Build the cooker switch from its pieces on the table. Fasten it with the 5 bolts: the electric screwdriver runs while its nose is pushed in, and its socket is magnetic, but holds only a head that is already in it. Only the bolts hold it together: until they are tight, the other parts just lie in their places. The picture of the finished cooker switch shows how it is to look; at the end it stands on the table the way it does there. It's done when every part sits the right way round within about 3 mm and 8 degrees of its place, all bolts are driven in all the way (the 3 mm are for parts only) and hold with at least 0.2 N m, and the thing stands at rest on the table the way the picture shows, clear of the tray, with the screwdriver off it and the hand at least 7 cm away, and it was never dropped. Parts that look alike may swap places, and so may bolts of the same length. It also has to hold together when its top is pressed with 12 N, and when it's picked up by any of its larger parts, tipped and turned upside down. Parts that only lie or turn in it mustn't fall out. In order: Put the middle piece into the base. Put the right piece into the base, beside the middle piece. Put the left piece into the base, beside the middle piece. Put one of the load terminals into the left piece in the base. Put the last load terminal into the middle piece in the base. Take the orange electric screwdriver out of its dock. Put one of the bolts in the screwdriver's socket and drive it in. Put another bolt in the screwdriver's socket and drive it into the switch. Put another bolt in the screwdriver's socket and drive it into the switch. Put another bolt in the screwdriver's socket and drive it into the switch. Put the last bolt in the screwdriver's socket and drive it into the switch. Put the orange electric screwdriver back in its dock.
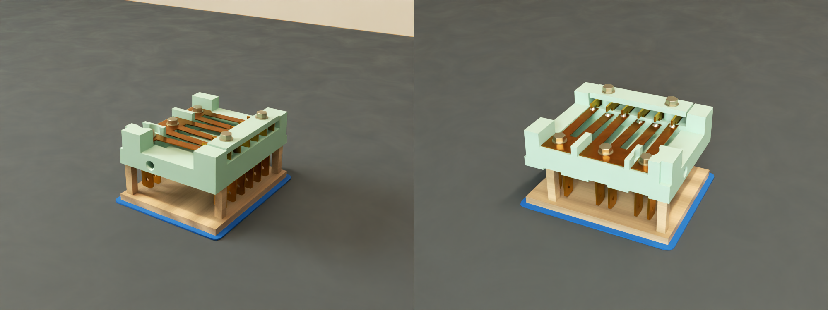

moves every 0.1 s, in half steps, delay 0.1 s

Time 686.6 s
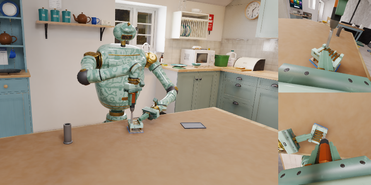C513 R494593568498600502434500425029e425554568 L506619578435520427425500567000e570595683

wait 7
R500502500
R501484498
R499466497 L501506503
R498470499
hold
R500496500 L499504502
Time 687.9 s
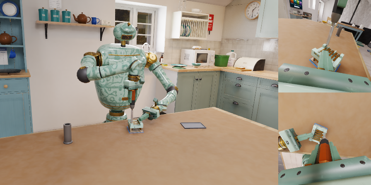C513 R494588568498600502434501425029e425550567 L506619578435520427425500567000e570595683

L501500503
L507488509
L516470518
L530450532
L540438548500500500540
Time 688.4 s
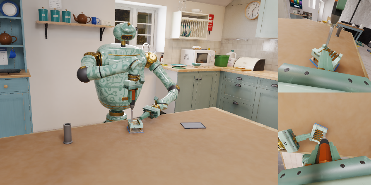C513 R494588568498600502434501425029e425549567 L509615581435521427425500566000e578588685

L550432556500500500540
L554430558500502500540
L553432555499502502519
L550434552
L538446544
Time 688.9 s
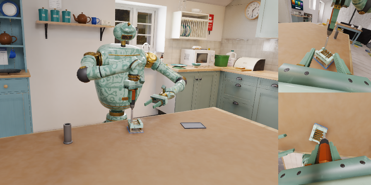C513 R494588568498600502434501425029e425549567 L523597595435521427425500566059e591574701

L524462534
L512480518
hold
hold
L497498501500500500500
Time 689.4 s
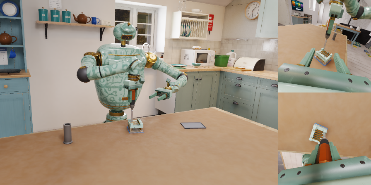C513 R494588568498600502434501425029e425549567 L528591601435521427425500567059e593571707

L499498502
hold
hold
hold
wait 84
R496486498500502500500
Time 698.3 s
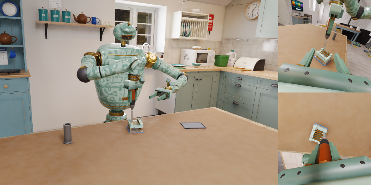C513 R494588568498600502434501425029e425549567 L528590601435521427425500567059e593571707

R491470496500504500500
R469462487498516499500
R441460475498530499500e443470495
R424470465500540500500
R415480459500546500500
